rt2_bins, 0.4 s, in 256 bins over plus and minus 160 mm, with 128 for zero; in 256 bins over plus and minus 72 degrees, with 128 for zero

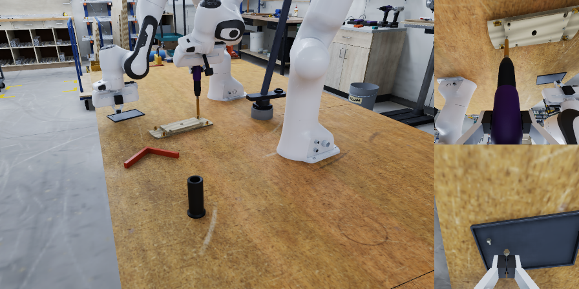R 613 -240 33, 0 0 -100, -98 -17 0, 2. L 303 -14 238, 4 -48 -88, 100 9 0, 34. Camera 692 1173 509, -33 -84 -44, -93 37 0

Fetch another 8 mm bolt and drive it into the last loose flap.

0 128 128 128 128 128 128 255 129 129 126 128 128 128 255
